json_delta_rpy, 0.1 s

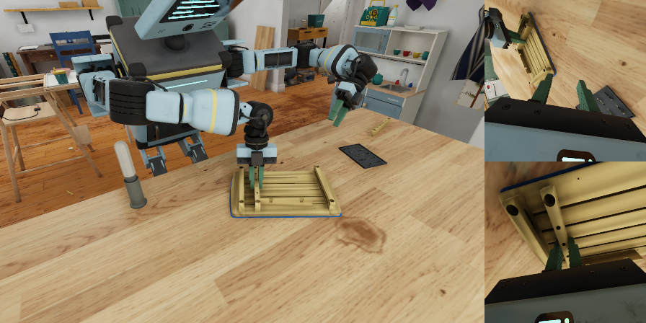R 543 43 33, 18 -12 -98, 56 83 0, 13. L 505 415 131, 9 -65 -76, -10 75 -65, 47. Base. Camera 1020 -321 506, -70 46 -55, 56 83 -1

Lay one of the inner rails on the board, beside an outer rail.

{"right": {"position": {"x": 0.1, "y": 0.1, "z": -0.6}, "rotation": {"roll": 0.1, "pitch": 0.3, "yaw": 0.0}, "grip": 0.00}}
